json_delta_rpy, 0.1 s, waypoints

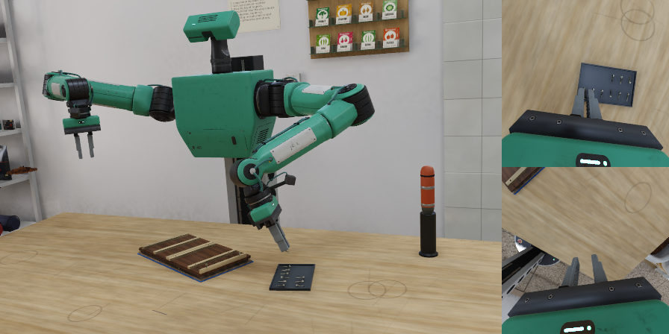R 482 -292 272, -1 0 -100, 70 -71 -1, 24. L 603 430 64, -8 39 -92, 98 22 0, 6. Base. Camera 1797 938 528, -88 -43 -19, -42 90 -8

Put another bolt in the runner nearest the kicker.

{"right": {"position": {"x": -0.1, "y": 0.3, "z": 0.6}, "rotation": {"roll": 0.4, "pitch": 0.0, "yaw": 0.2}}, "left": {"position": {"x": 2.7, "y": -51.7, "z": 10.8}, "rotation": {"roll": -20.7, "pitch": -4.8, "yaw": -11.2}, "grip": 0.00}, "base": {"forward": 0.3, "left": 0.1, "turn_left": 0.0}}
